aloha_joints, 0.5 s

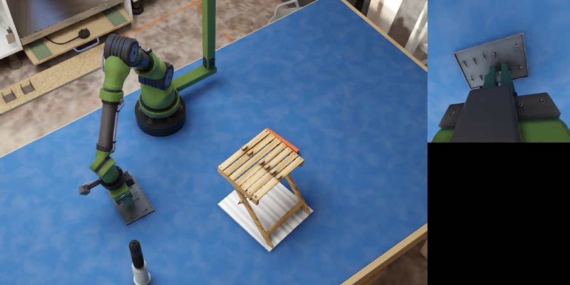R joints 56 28 3 115 -5 53 -157, 233 -260 33, 3 20 -98, 99 -13 1, 12. Camera 1139 -574 1605, -48 33 -81, 57 82 0
[0.982, 0.485, 0.059, 2.011, -0.083, 0.932, -2.732, 0.13]

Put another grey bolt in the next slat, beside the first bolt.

[0.979, 0.504, 0.062, 2.016, -0.076, 0.904, -2.729, 0.13]
